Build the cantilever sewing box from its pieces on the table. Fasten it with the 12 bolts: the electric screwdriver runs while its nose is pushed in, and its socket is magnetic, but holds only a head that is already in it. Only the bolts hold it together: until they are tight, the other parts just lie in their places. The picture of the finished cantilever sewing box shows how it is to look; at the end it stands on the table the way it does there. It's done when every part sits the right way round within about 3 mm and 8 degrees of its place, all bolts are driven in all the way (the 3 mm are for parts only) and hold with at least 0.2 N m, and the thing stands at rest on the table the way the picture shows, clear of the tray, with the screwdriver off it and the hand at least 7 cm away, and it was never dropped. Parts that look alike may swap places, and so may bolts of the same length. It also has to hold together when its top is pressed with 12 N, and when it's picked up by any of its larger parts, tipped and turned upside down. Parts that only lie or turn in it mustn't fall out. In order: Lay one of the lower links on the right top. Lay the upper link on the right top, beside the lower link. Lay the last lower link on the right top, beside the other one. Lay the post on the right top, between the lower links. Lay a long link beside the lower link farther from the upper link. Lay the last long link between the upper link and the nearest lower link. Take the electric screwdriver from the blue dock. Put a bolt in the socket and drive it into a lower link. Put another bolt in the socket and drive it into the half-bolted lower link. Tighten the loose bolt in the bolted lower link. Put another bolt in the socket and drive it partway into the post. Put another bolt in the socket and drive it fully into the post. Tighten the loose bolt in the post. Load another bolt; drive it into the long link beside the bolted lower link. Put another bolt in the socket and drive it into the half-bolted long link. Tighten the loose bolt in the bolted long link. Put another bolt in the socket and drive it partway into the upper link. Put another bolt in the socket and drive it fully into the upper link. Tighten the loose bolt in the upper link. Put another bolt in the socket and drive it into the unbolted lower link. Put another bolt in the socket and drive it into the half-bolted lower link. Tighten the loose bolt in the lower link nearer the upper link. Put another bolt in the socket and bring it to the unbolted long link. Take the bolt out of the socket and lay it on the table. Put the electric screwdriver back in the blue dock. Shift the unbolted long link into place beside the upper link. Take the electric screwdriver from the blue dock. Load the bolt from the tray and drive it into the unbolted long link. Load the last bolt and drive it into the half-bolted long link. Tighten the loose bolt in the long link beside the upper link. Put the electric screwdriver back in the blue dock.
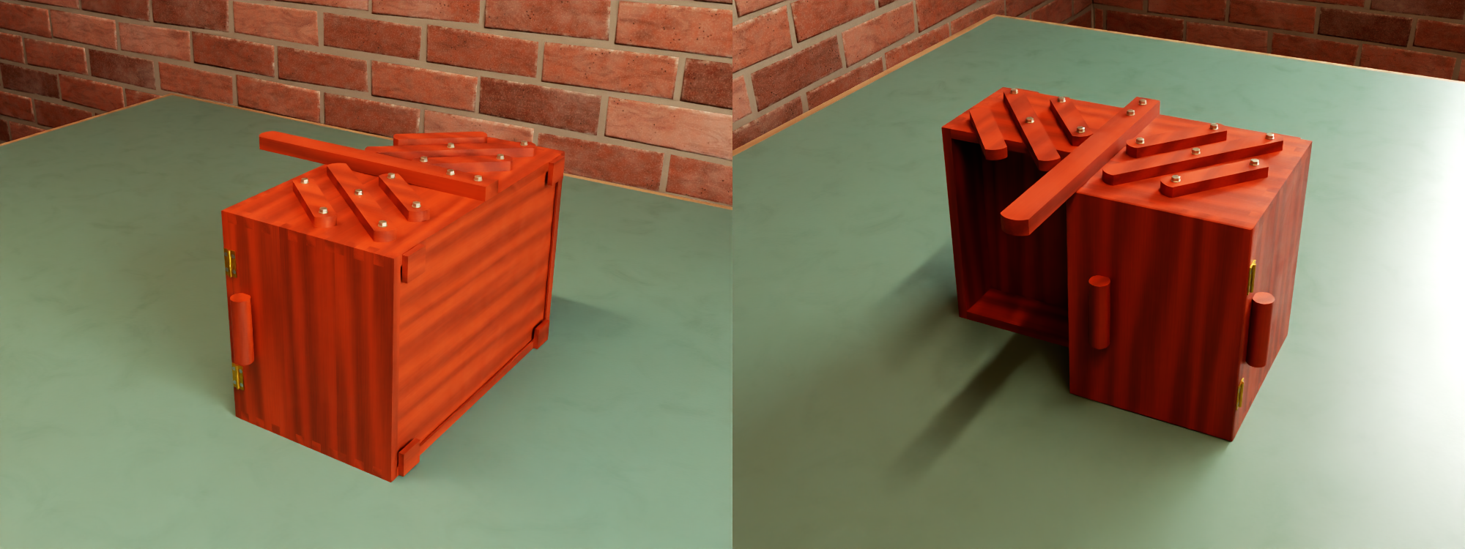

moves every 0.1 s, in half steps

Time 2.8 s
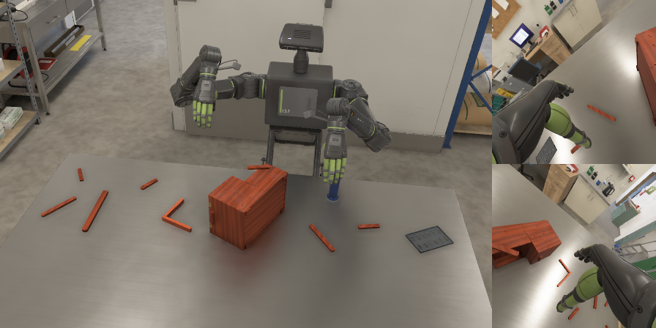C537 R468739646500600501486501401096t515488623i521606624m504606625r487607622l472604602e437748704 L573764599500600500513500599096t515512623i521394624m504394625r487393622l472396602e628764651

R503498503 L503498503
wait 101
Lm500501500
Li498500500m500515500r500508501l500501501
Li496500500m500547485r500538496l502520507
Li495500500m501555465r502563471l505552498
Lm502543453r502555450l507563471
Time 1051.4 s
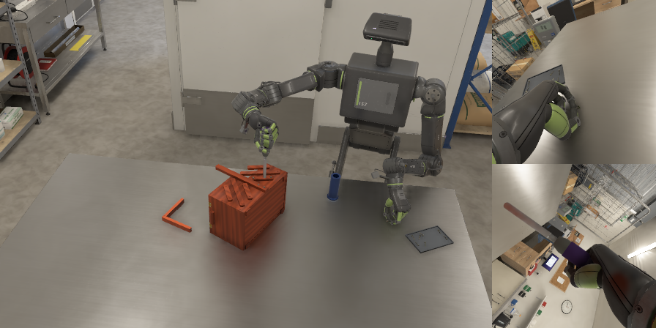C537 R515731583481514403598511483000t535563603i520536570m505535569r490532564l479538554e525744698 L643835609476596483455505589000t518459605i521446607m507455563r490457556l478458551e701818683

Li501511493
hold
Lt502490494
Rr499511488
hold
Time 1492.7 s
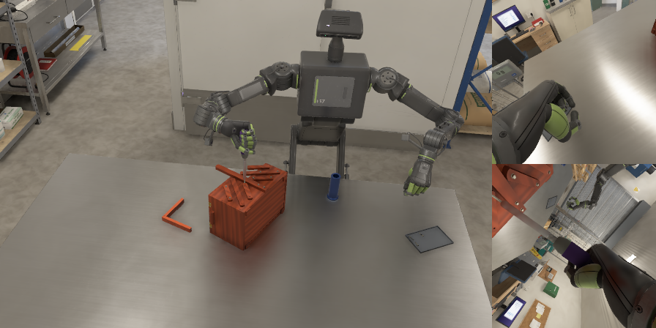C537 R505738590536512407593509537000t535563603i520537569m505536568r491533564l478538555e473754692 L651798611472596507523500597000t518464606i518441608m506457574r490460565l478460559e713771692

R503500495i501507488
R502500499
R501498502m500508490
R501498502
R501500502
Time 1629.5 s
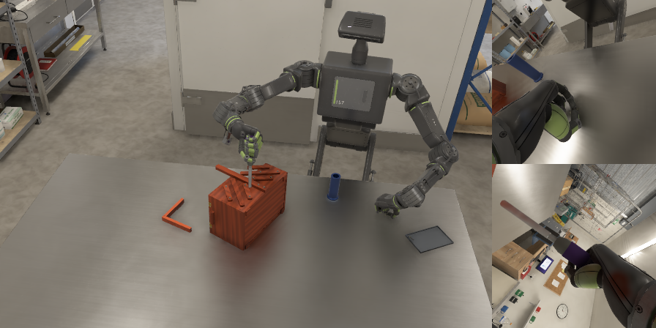C537 R503732571490511401599509491000t535563603i520537569m505536568r491533563l478538554e506743688 L643834618509599507557500418000t519463606i520443608m507456563r490457557l478458551e696782649

Lr500502507l501502506
Lm500500506l500500504
Li499500500m500500506r500500503l500500503
Rm500508490 Lr500500502l500500502
Lr500501503l501501503
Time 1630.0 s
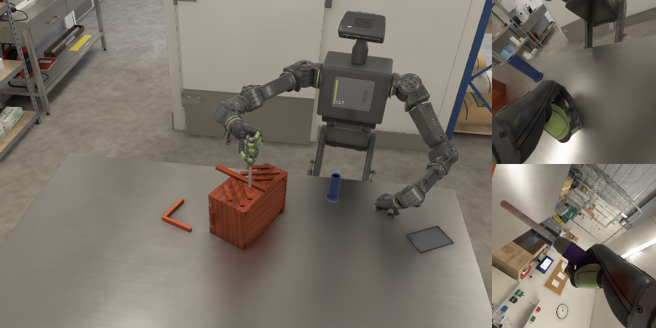C537 R503732571490511401599509491000t535563603i520537569m505536568r491533563l478538554e506743688 L643834618509599507557500418001t518465606i518441607m507457573r490459563l478460557e696782649

hold
hold
Rm501508490
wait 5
L501496502
hold
L503490500498498501500
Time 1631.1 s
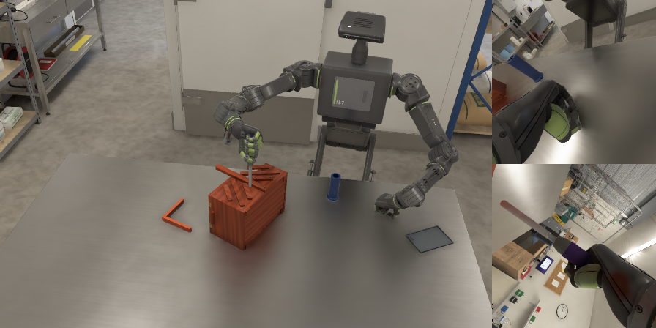C537 R503732571490511401599509491000t535563603i520537569m506536568r491533563l478538554e506743688 L643834618509599507557500418001t518465606i518441607m507456574r490460566l479461560e696782649

L506476501498490501500
Rr500510488 L505468503498474501500
Rm500508491 L505476503498452504500
Ri502507489 L507488505495434507500
L509494505495428507500
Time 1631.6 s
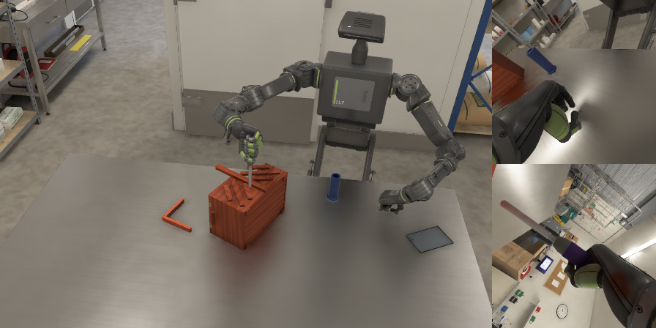C537 R503732571490511401599509491000t535563603i520537569m506536568r491532563l478538554e506743688 L643829618505600507577500436001t518465606i518441607m507456574r490460566l479461560e706782655

L508496506495426507500
L507498505495426507500e567494553
L507498505495426507500
L507498505495428507500
Rr499510489 L507498505498426507500
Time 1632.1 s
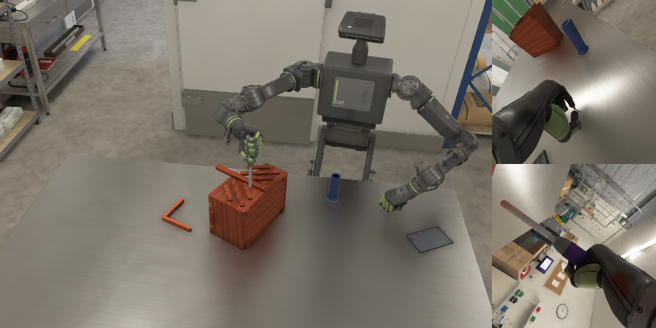C537 R503732571490511401599509491000t535563603i520537569m506536568r491532563l478538554e507743687 L645829619496600502600504506001t518465606i518441607m507456574r490460566l479461560e724781669

Rm499508491 L507498505498426507500
L505500506499426508500
L504498507500428510500
Ri501507488 L504498507503428510500
L505498506503426510500
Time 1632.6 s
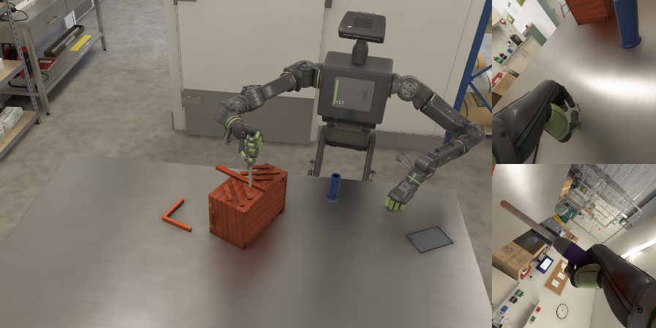C537 R503732571490511401599509491000t535563603i520537569m505536568r491532563l478538554e507743687 L646829620489599497578510562001t518465606i518441607m507456574r490460566l479461560e732779680

L505500503505426512500e482556541
L507498502506426511500
Rm500508490 L508498504507426512500
L507500505507426512500
L507502505507428512500
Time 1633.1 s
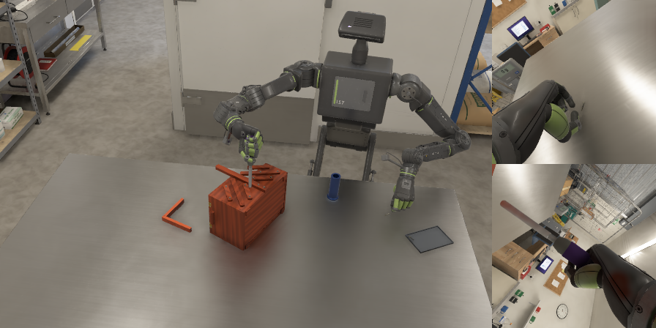C537 R503732571490511401599509491000t535563603i520537569m505536568r491532563l478538554e507743687 L647828620480598492514511598001t518465606i518441607m507456574r490460566l479461560e724796690

L507500505507428512500
Rm501508491 L507500505507428512500
L504500505507436512500
L502500506508446509500
L501500504507460505500
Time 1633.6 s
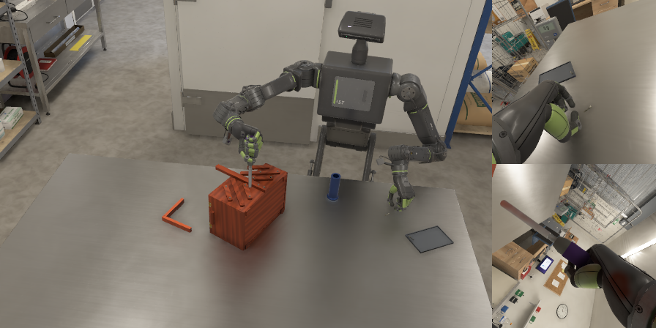C537 R503732571490511401599509491000t535563603i520537569m506536568r491532563l478538554e507743687 L649828621476596484454503589001t518465606i518441607m507456574r490460566l479461560e706811695

Ri501508489 L500502503504474505500e468514493
L501500502503488503500
hold
Rm500508491
hold
hold
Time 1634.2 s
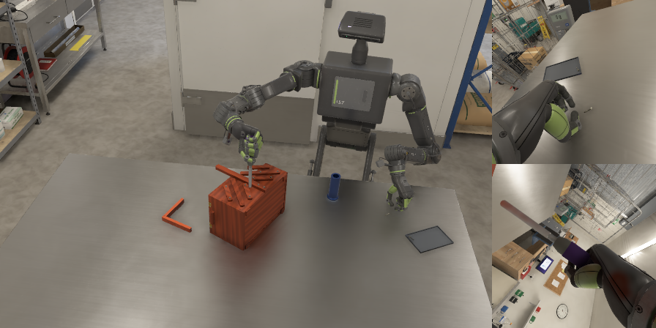C537 R503732571490511401599509491000t535563603i520537569m506536568r491532563l478538554e507743687 L649829621476596484444500583001t518465606i518441607m507456574r490460566l479461560e702812694

hold
hold
hold
hold
hold
Rm499508491
hold
Rr499511490
hold
hold
hold
Rm500507490r499510489
hold
hold
hold
Rm501508490
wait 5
Rr499510488
hold
Ri501507488
hold
Rm500508490
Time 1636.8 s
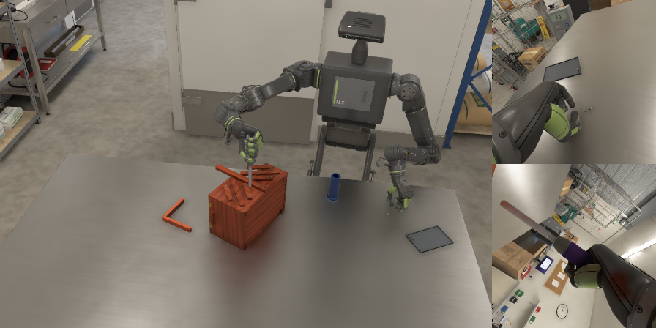C537 R503732571490511401599509491000t535563603i520537569m506536568r491532563l478538554e507743687 L648829621476596484444500583001t518465606i518441607m507456574r490460566l479461560e702812694

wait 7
L501500502
L498500501
Rm499508491 L497502500499498498500
L497502500
L496502498
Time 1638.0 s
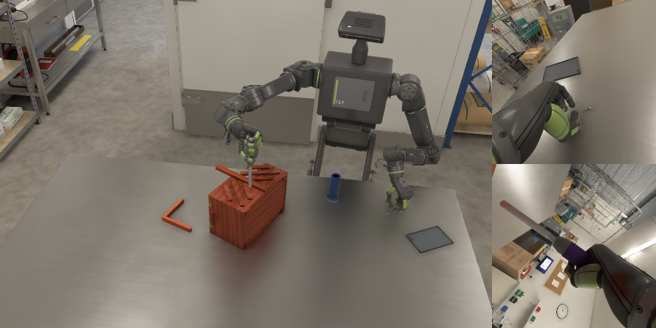C537 R503732571490511401599509491000t535563603i520537569m505536568r491532563l478538554e507743687 L648829621477596483443501582001t518465606i518441607m507456574r490460566l479461560e701813694

Rm500508491 L493504498497500500500
L492504496497498500500
L493504498499498498500
Rr500511489 L493504498499498498500
L495504497
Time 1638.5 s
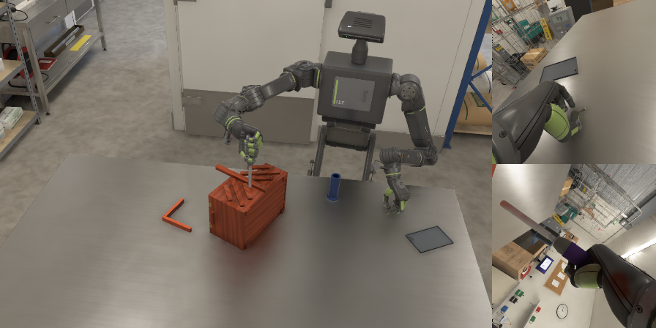C537 R503732571490511401599509491000t535563603i520537569m505536568r491533563l478538554e507743687 L645831619478596481442503581001t518465606i518441607m507456574r490460566l479461560e699814694

L493504495497498500500
L492504496
Rm501508491 L493506498499500498500
Ri501508489 L496506498499500498500
L497508500
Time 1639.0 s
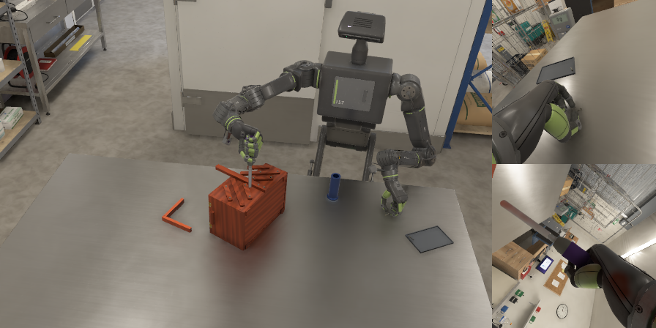C537 R503732571490511401599509491000t535563603i520537569m506536568r491533563l478538554e507743687 L644833618479596480441504581001t518465606i518441607m507456574r490460566l479461560e696814693

L500508500
Rr499510489 L501506502
L501504502
L501504502
L503504500
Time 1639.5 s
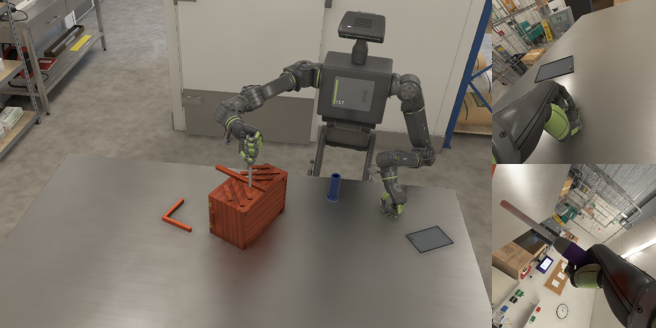C537 R503732571490511401599509491000t535563603i520537569m506536568r491533564l478538554e507743687 L643835618479596480441504581001t518465606i518441607m507456574r490460566l479461560e696815694

L503502500
Rm500508490 L501498502t500500501
hold
hold
hold
hold
Rm499508491r499510489
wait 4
L503500500t499500501
Rm500508490 L504502499497498500500t499498501i500502501
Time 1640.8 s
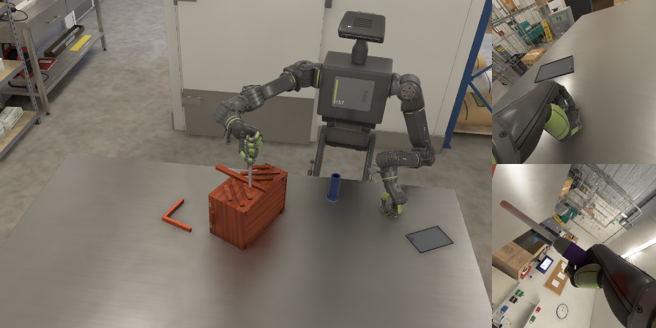C537 R503732571490511401599509491000t535563603i520537569m505536568r491533563l478538554e507743687 L643835618479596480441504581001t518465606i518441607m507456574r490460566l479461560e696815694

L506504501t500499499i500501499
Lt501495498i501505498m500500498r500499498l500500498
Ri502507489m501508490 L503506500t501492496i502507496m500500497r500500497l500500497
Li501507497m500500497r500500497l501500497
Lm500500497r500500497l501500497
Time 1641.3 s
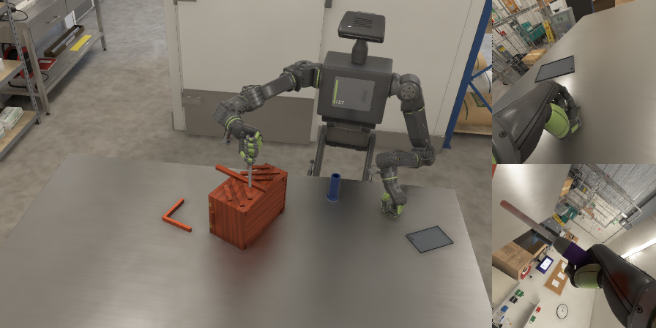C537 R503732571490511401599509491000t535563603i520537569m506536568r491533563l478538554e507743687 L644835618479595478441505580000t519460604i520446606m507456571r490460564l479461557e696815694

Lt500499500i500501500m500500497r500500497
Lt500495498i501505498m500500497r500500497l500500498
Lt501491495i502508495m500500497r500500497l500500498
Lm500500497l500500498
Lt501489495i501510495m500500497r500499497l500499498
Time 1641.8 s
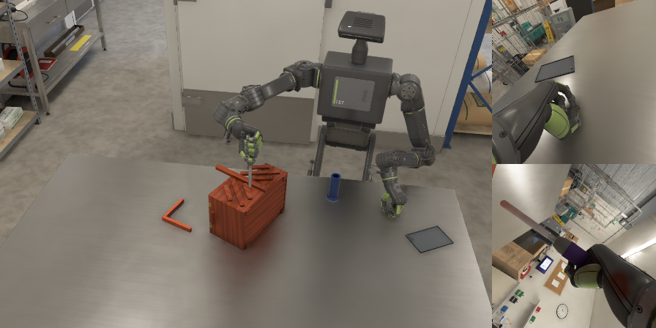C537 R503732571490511401599509491000t535563603i520537569m506536568r491533563l478538554e507743687 L644835618479595478441505580000t519460604i523447606m507456566r491460559l479461554e696815694

Lm500500497l500499498
Lm500499498
Ri501507488 Li501510494m500499498r499499499l500499499
Ll500499499
Rm500508491 Lr499499499
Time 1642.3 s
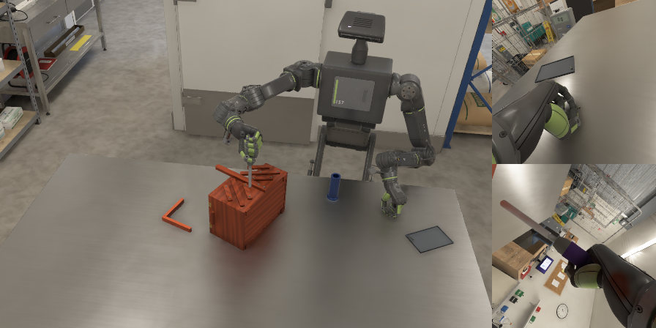C537 R503732571490511401599509491000t535563603i520537569m506536568r491533563l478538554e507743687 L644835618479595478441505580000t518459605i520447607m507455563r490459557l479459552e696815694

Li501510493r500499499l500499499
hold
Lr500498499
hold
Rm499508490 Lt502490494
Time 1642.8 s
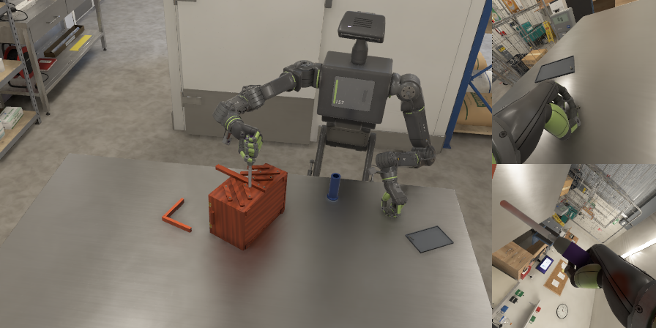C537 R503732571490511401599509491000t535563603i520537569m506536568r491533563l478538554e507743687 L644835618479595478441505580000t518459605i519446607m507455563r490457556l478458551e696815694

hold
hold
hold
hold
hold
Rm500508491
hold
Ri501508489
hold
Rm501508491
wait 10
Rm500507490
hold
hold
hold
R510496502 L501500502
R524496504502498499500 L501498502
R541498505502496499500m499508491 L501490502
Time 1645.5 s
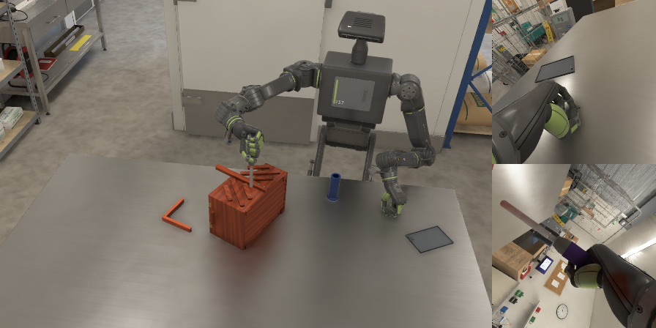C537 R505732571490511401599508491000t535563603i520537569m506536568r491533563l478538554e506744688 L644835618479595479441505580000t518459605i519447607m507455563r490457556l478458551e696815694

R560496507500494497500 L501480502
R577496509500492497500 L500468500500504503500
R589498510500490497500 L495454497501512507500
R596498509501488494500 L492450491500522513500
R600500508501488494500m500508490 L489458486498532520500
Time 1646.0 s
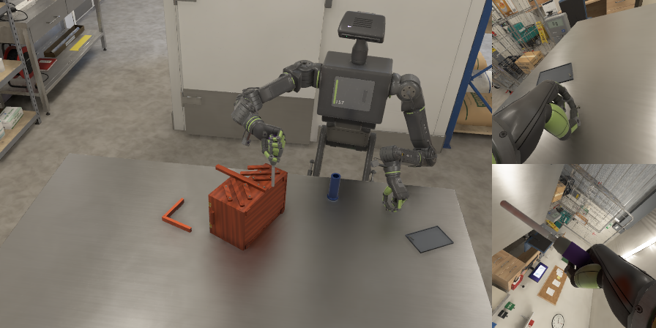C537 R523733573497511401600506498000t535563603i520537569m505536568r491533563l478538554e505748690 L642827617475595480446503584000t518459605i519447607m507455563r490457556l478458551e698813691

R599498509501488494500 L486470483499536524500
R600498511501488494500 L484478484498538525500e546476496
R600500511502490496500 L484480484498538525500
R600502511502490496500m501508491 L484482484498540525500
R599500509499488496500 L482482484498540525500
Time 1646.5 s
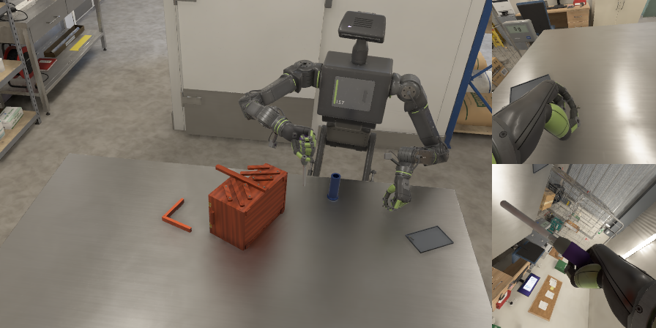C537 R550733574508512401600501508000t535563603i520537569m505536568r491533563l478538554e508750687 L637820613450586493477495597000t518459605i519447607m507455563r490457556l478458551e709807689

R596498509501488494500i501507488 L480482483499538527500
R596496509501488494500 L479480478499536530500
R596496509499490496500 L479482478498534533500
R599500509502490496500 L477484478500530534500
R599500509502488496500 L474484475501524538500
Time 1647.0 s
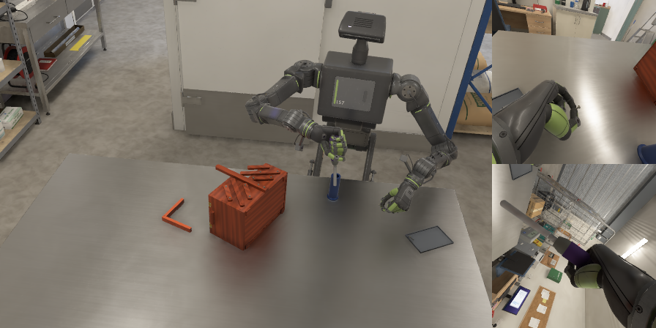C537 R580734576519511402598496519000t535563603i520537569m506536568r491533563l478538554e515751681 L630815608428568515516495599000t518459605i519447607m507455563r490457556l478458551e713802684

R597500511501488494500 L470484473503516541500
R594502510501490494500 L470486473506508542500
R589514510501486494500 L467488476509498545500
R574536508499482493500 L468492477513490544500
R552566506500480490500m500508490 L468494480513486541500
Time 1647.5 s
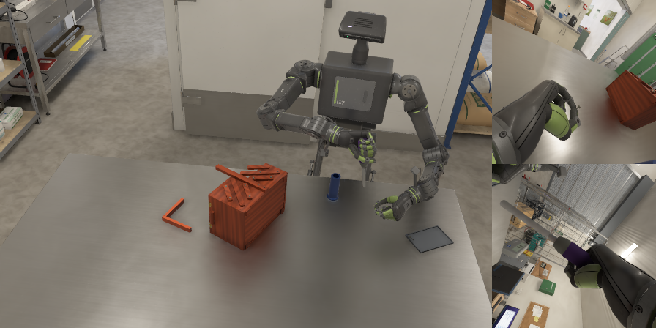C537 R605738577532509406595491531000t535563603i520537569m506536568r491533563l478538554e526756674 L621810600408534521522497598000t518459605i519447607m507455563r490457556l478458551e702808682

R524584504501478489500 L468494480515486540500
R505582503501480492500 L468494483514486535500
R501560504501486494500 L472486485510488531500
R504534505 L480484491508492522500
R504516505500498500500 L487482497
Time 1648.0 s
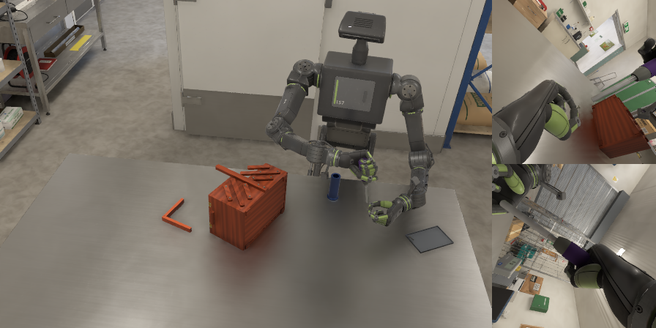C537 R609757578546506411588485544000t535563603i520537569m506536568r491533563l478538554e535772675 L613807595401502513513491599000t518459605i519447607m507455563r490457556l478458551e689814684

R501508504 L496486501501498502500
R498504504m499508491 L498488501500498500500
hold
R500498503 L497494503
R500498503
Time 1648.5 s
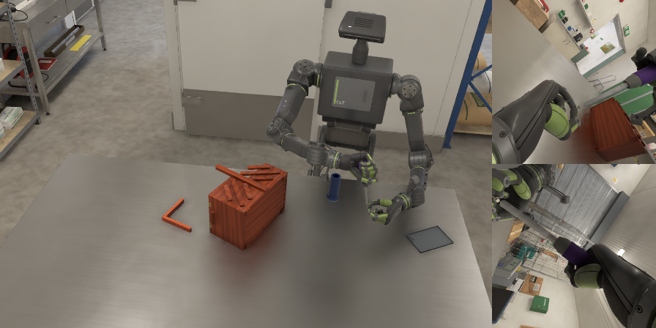C537 R610759578546506411588485545000t535563603i520537569m505536568r491533563l478538554e536773675 L613805595401501512512490599000t518459605i519447607m507455563r490457556l478458551e689814684

L500496503
Ri501508489m500508491
hold
hold
hold
hold
Rm501508491
hold
hold
hold
Ri502507489
hold
hold
hold
hold
hold
Rm500508490
hold
hold
Ri501507489m499508491
hold
hold
hold
hold
hold
hold
Rm500508491
hold
hold
hold
Rm501508490
hold
hold
hold
hold
Ri501508489
hold
Rm500508491
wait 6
Rm499508491
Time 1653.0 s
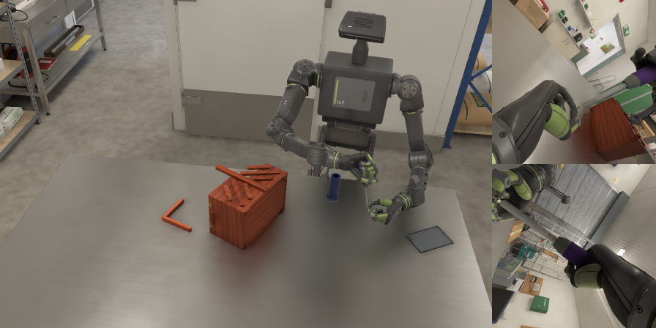C537 R610759578546506411588485545000t535563603i520537569m506536568r491533563l478538554e536773675 L613805595401501512512490599000t518459605i519447607m507455563r490457556l478458551e689814684

L500494503493502495500
L498490504487504490500
L497488503490504490500
L498490501
L500494503499500498500
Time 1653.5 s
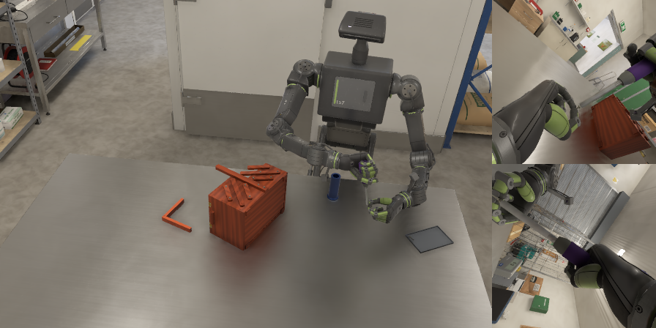C537 R610759578546506411588485545000t535563603i520537569m505536568r491533563l478538554e536773675 L612803595401507514514496599000t518459605i519447607m507455563r490457556l478458551e690813682

L500496503
Rm500508490 L498496501
L497494503
L497492503
Rm501508491 L497492503
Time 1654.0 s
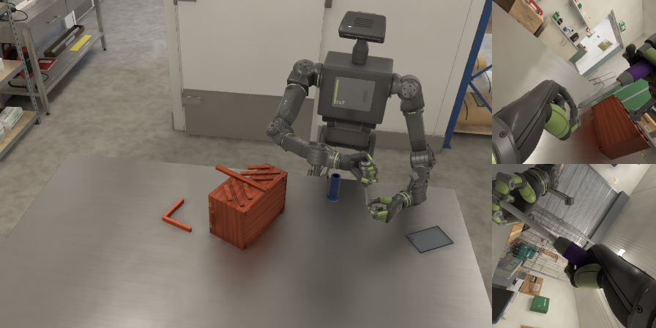C537 R610759578546506411588485545000t535563603i520537569m505536568r491533563l478538554e536773675 L612803595401507514513496599000t518459605i519447607m507455563r490457556l478458551e691813682

hold
hold
L500496503
hold
hold
hold
Ri501507488
hold
Rm500508490
hold
hold
hold
hold
hold
Rm499508491
hold
hold
hold
Rr500511489
Rm500508491
hold
hold
hold
hold
Rm501508491
hold
hold
hold
Rr499510489
Ri501507489
hold
hold
hold
Rm500508490
hold
hold
hold
Rm499508491r499510489
hold
hold
hold
hold
hold
Rm500508491
hold
hold
hold
Rm501508491
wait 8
Ri502507489
Rm500508490
